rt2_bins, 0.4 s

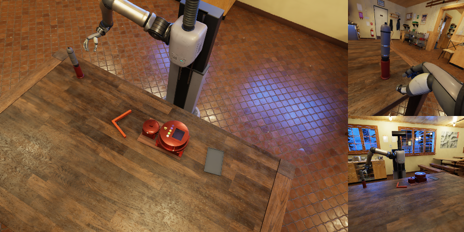R 201 -573 113, 59 32 -74, 57 -82 11, 31, tips 14 27 106, 17 65 107, 3 76 106, -10 82 102. Base. Camera 973 336 1168, -50 -17 -85, -48 87 10

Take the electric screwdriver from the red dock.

0 165 123 138 161 89 108 34 127 104 128 129 140 126 128 133 128 128 127 128 128 128 128
